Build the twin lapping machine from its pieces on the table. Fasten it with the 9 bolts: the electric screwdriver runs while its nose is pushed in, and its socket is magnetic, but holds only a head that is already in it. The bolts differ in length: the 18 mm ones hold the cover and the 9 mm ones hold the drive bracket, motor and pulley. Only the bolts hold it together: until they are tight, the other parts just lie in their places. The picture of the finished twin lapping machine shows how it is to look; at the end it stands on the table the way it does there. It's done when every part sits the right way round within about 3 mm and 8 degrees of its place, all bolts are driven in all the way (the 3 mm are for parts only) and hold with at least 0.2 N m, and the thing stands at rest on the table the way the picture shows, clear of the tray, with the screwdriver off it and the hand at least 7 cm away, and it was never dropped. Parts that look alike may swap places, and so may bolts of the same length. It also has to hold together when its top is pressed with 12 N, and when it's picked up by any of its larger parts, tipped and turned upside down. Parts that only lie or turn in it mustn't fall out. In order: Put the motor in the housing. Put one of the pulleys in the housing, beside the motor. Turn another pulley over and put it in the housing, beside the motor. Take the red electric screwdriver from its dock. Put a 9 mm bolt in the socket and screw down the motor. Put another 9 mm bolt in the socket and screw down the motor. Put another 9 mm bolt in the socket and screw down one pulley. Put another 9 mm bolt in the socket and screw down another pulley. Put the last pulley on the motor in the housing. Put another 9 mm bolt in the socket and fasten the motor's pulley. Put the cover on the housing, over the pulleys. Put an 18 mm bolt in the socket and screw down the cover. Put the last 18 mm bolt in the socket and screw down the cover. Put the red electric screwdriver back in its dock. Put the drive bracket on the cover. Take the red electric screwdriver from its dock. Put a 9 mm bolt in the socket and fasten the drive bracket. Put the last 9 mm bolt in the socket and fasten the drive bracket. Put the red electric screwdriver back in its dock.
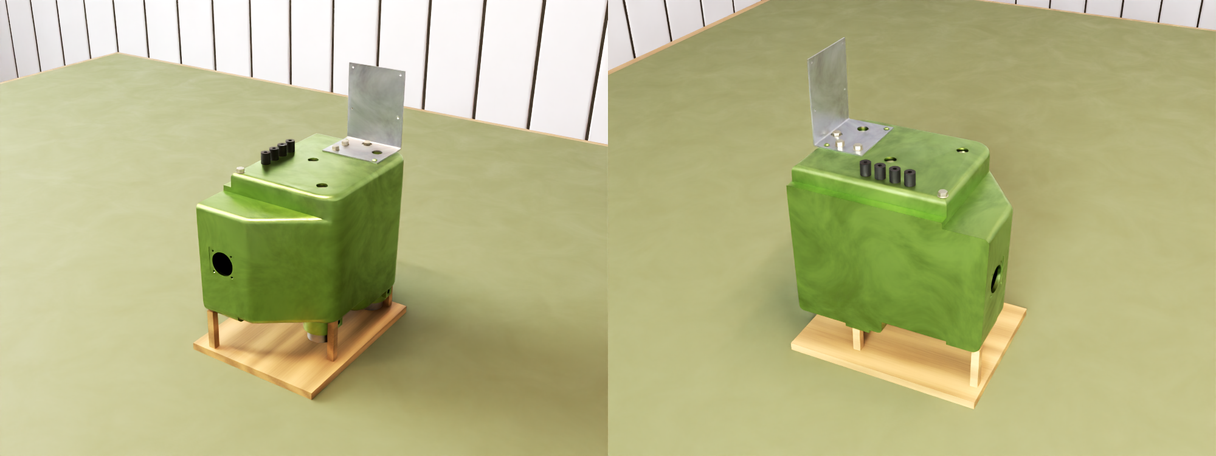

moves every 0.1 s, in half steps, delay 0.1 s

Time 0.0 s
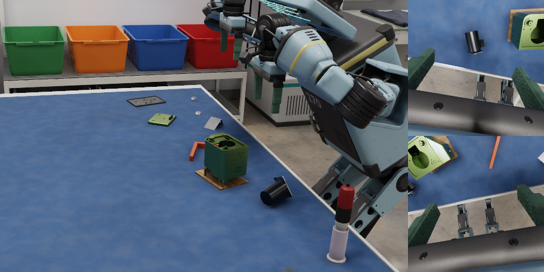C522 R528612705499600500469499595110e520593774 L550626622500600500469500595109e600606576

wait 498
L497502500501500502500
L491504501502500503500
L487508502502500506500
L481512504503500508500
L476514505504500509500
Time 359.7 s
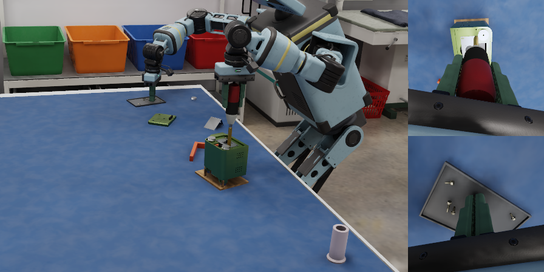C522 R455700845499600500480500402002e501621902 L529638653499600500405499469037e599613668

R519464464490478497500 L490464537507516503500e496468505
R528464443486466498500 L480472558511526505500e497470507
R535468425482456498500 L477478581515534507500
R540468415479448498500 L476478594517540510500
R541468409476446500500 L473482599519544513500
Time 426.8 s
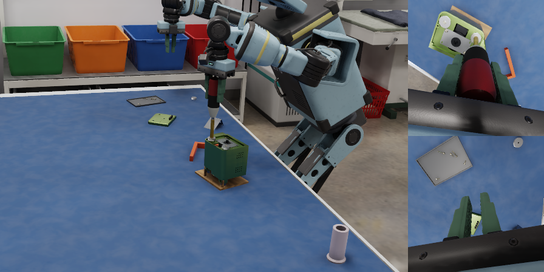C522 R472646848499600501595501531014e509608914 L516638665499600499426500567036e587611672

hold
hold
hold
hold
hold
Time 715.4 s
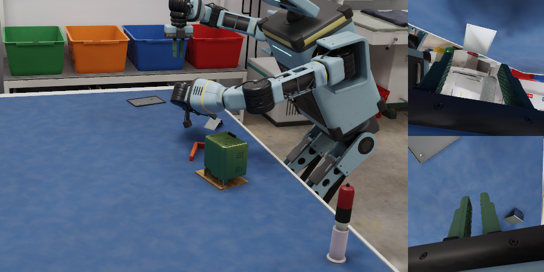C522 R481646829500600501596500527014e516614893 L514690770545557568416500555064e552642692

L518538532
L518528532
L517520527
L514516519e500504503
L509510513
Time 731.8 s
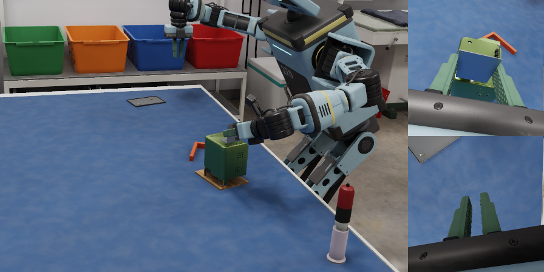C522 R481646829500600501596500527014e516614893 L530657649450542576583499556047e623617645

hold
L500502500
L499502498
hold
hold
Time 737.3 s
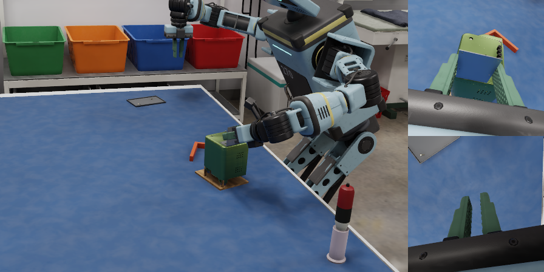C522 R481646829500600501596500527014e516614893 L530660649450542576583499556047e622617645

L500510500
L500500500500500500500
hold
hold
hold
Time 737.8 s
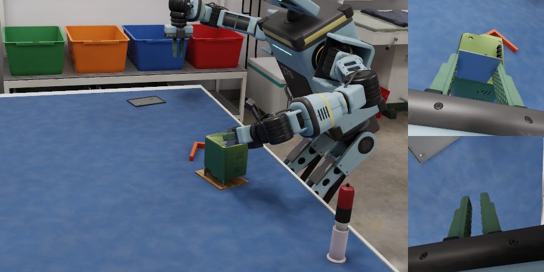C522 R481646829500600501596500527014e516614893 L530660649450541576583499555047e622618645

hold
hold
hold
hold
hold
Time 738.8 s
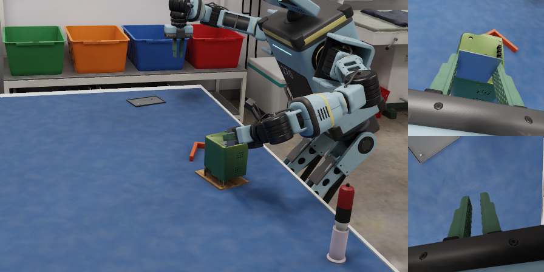C522 R481646829500600501596500527014e516614893 L530660649450542576583499555047e622618645

hold
hold
hold
hold
hold
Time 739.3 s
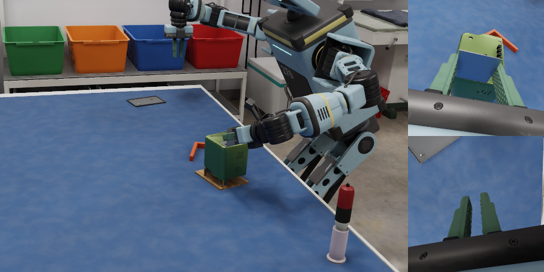C522 R481646829500600501596500527014e516614893 L530660649450542576583499555047e622618645

hold
hold
hold
hold
hold
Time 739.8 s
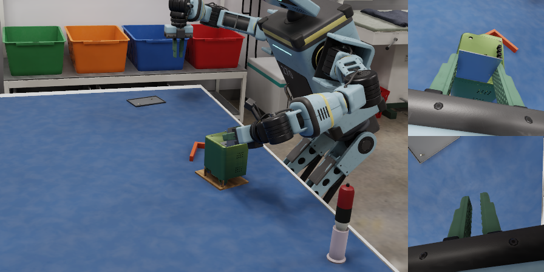C522 R481646829500600501596500527014e516614893 L530660649450542576583499555047e622618645

hold
hold
hold
hold
hold
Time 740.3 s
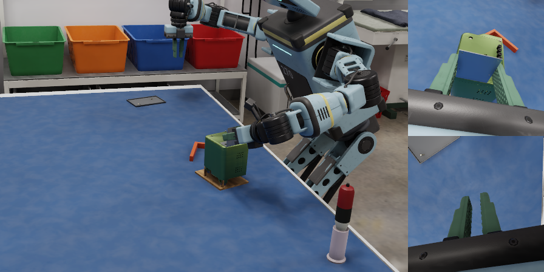C522 R481646829500600501596500527014e516614893 L530660649450542576583499555047e622618645

hold
hold
hold
hold
hold
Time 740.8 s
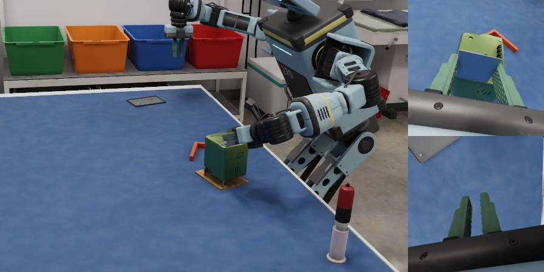C522 R481646829500600501596500527014e516614893 L530660649450542576583499555047e622618645

hold
hold
hold
hold
hold
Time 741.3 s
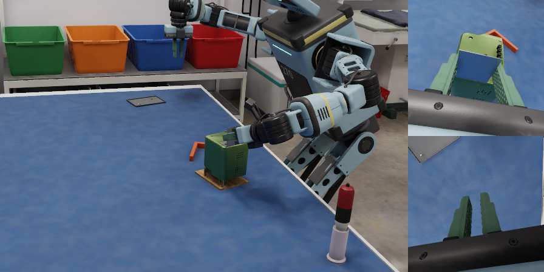C522 R481646829500600501596500527014e516614893 L530660649450542576583499555047e622618645

hold
hold
L500500500500500500514
hold
hold
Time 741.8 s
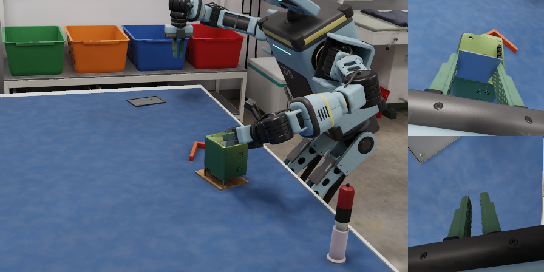C522 R481646829500600501596500527014e516614893 L530660649450542576583499555047e622618645

hold
hold
hold
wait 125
L500498497
L504496492
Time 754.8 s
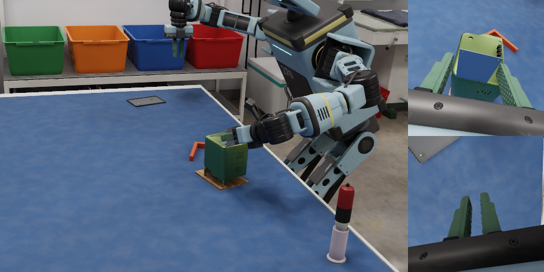C522 R481646829500600501596500527014e516614893 L530660649450542576583499555061e622618645

L508490487
L512484479
L517478473
L524474468
L529474462498498494500
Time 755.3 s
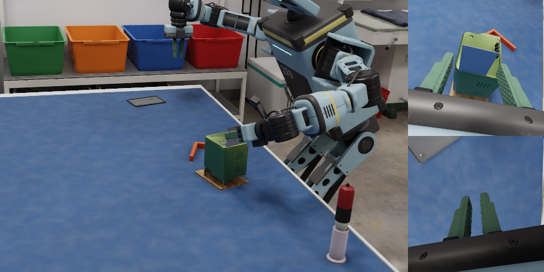C522 R481646829500600501596500527014e516614893 L533656644450542576583499555061e623617645

L531478458498494487500
L536482454496492478500
L541486451493488470500
L544488448491484464500
L546492447491480460500
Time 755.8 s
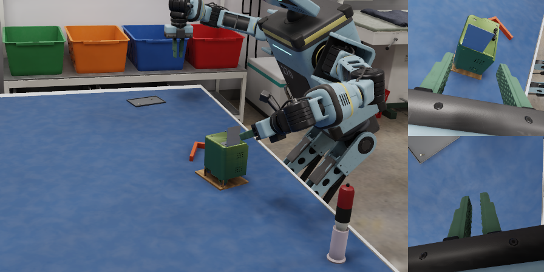C522 R481646829500600501596500527014e516614893 L543651631453554570577486563061e625615645

L547494446490478458500
L546494444488478459500
L546492444488476462500
L546492444486474463500
L547492446484472464500
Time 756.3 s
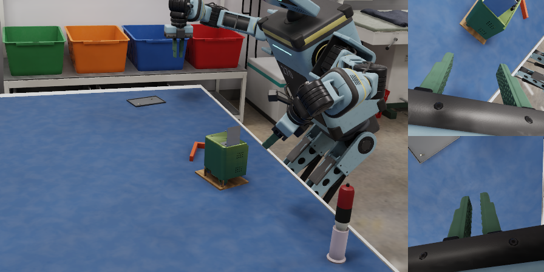C522 R481646829500600501596500527014e516614893 L556649615464577553551469580061e626612645

L547492446484470464500
L549492445483470466500
L548490443482468468500
L548490443481468470495
L548488443480468472500e491494501
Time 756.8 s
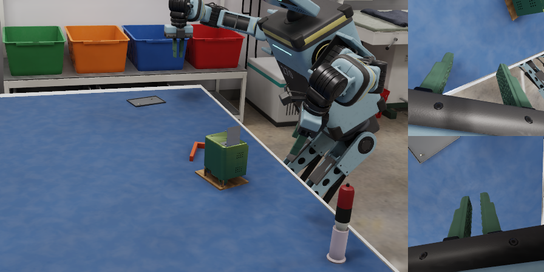C522 R481646829500600501596500527014e516614893 L570646600478592531515472595061e625608646

L548488443478466474500
L548490443477466475500
L543490447478468479500
L539492455480472482500
L530492463483480487500
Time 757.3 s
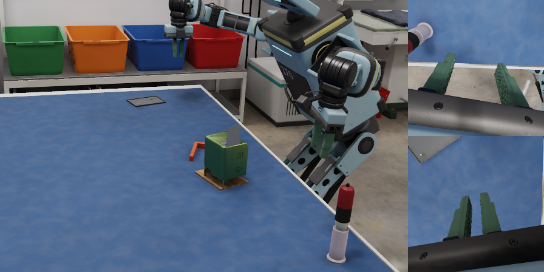C522 R481646829500600501596500527014e516614893 L583643585494600508479491597056e623605646

L520494476489486491500
L509498486494492495500
hold
L502500499
hold
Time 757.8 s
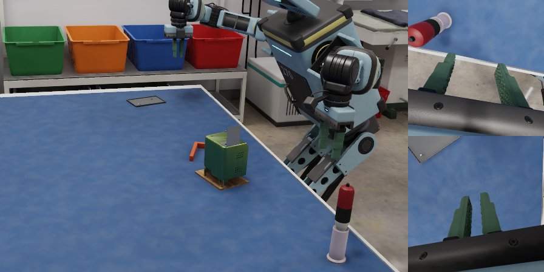C522 R481646829500600501596500527014e516614893 L587642580499600500470500595056e622604647

L500500500
hold
B500504500
B500510500
B500518500
B500525500
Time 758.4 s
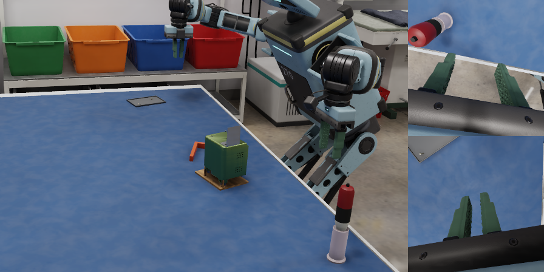C522 R481647828500600501596500527014e517614891 L587641579499600500470500595056e623604645

B500529500
B500530500
B500530500
B500528500
B500523500
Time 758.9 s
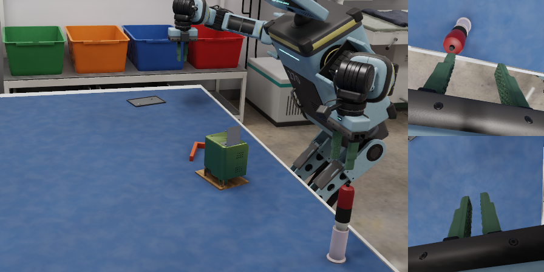C522 R486646812500600501596500527014e522614876 L592642563499600500470500595056e628604630

B500517500
B500509500
hold
hold
hold
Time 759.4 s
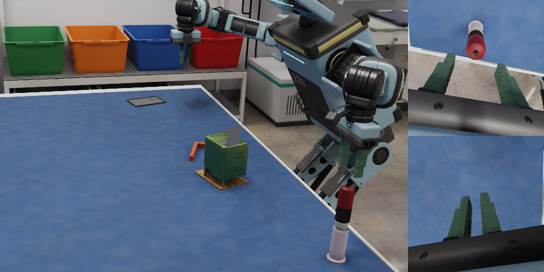C522 R489646804500600502596500527014e524614869 L594642555499600500470500595056e630604622

hold
hold
hold
hold
hold
hold
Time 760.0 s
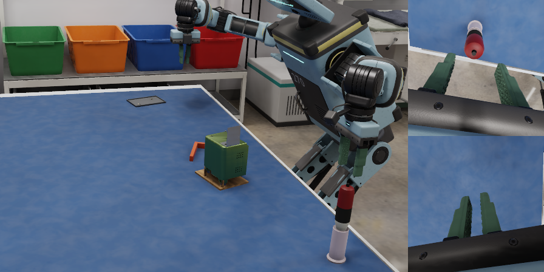C522 R489646805500600501596500527014e524614869 L594642556499600500470500595056e630604623

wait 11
L500504500
L500514497
L500528497
L503544498
L502556496
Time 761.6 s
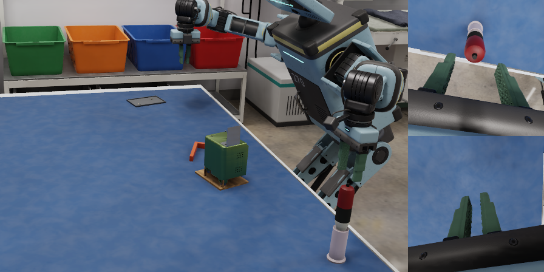C522 R489646805500600501596500527014e524614869 L594646555499600500470500595056e631606622

L500562497
L499562498
L500560500
L501552502
L500544500
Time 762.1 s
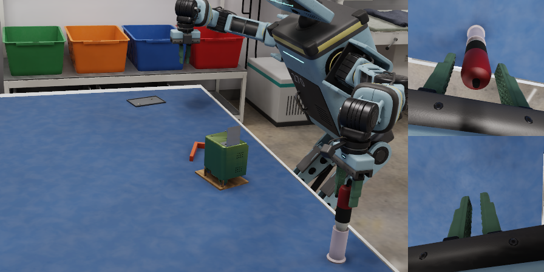C522 R489646805500600501596500527014e524614869 L594663555500600500470500595056e634612621

L500534500
L500522500
L503514500
hold
L500502500
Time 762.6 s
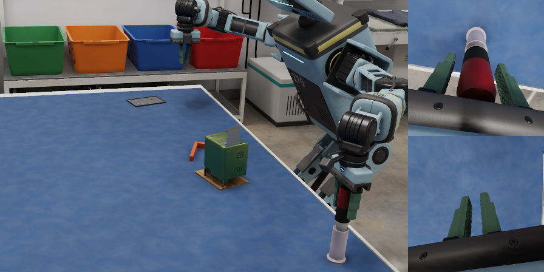C522 R489646805500600501596500527014e524614869 L595670555499600500470500595056e635615621

L499502498500500500460
L500500500500500500460
L500500500500500500460
L500500500500500500462
hold
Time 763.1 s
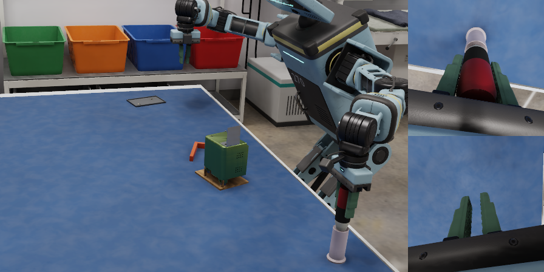C522 R489646805500600501596500527014e524614869 L595670555499600500470500595037e635615621

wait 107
L500498500
L500490500
L500476500
L500458500
L500442503
L500432503
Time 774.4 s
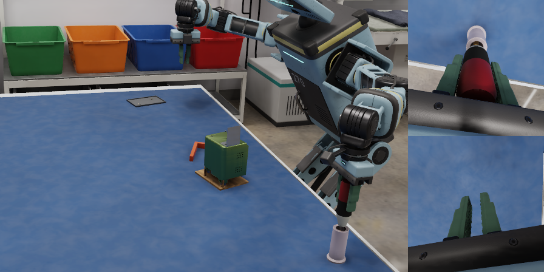C522 R489646805500600501596500527014e524614869 L595666555499600500470500595037e635614621

L498430501
L498436501
L498444501
L500460500
L500476500
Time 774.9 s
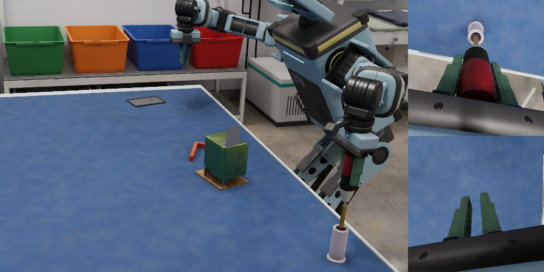C522 R488646805500600501596500527014e524614869 L595648555499600500470500595037e632608622

L499488498
hold
hold
hold
L501498502
hold
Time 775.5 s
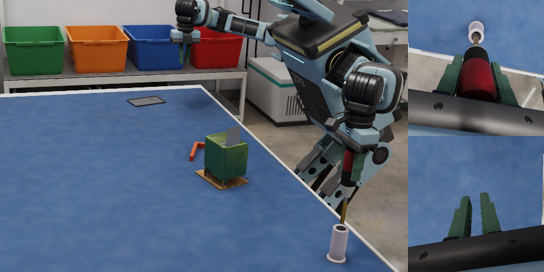C522 R489646805500600501596500527014e524614869 L595646555499600500470500595037e630607622

L498496501500502500500
L492494503500506500500
L487494507500512500500
L483492507500516497500
L477492509500522497500
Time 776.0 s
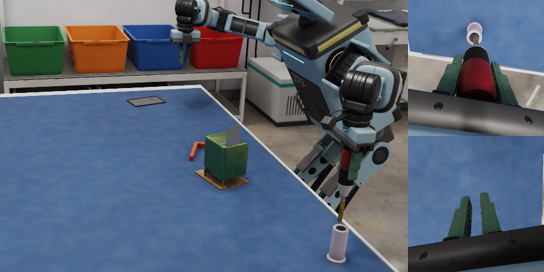C522 R489646805500600501596500527014e524614869 L593645556499600500475500597037e630607622

L469490512500528497500
L466488515500534497500
L461486518499538496500
L456484522499544496500
L449482525499552496500
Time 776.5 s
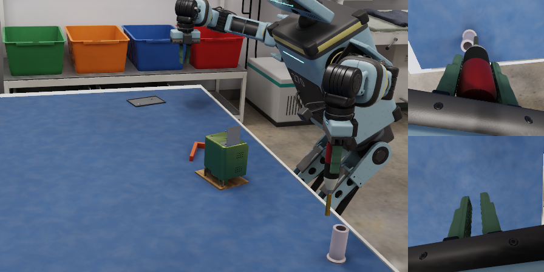C522 R489646805500600501596500527014e524614869 L584643560504600500508500600037e625605623

L442482529498558494500
L437480536497566492500
L434476542497572492500
L431476548495578494500
L427476553494584495500
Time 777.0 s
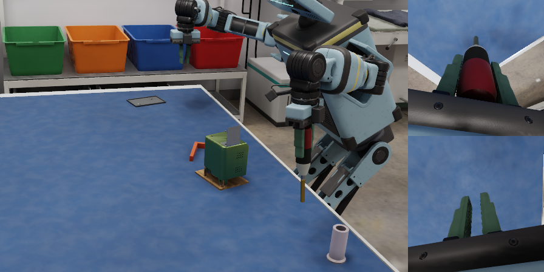C522 R488646805500600501596500527014e524614869 L566638570508599493565500576037e618602624

L424474559492588496500
L426474565490590497500
L427474570492594499500
L429474576492596499500
L434476580491594501500
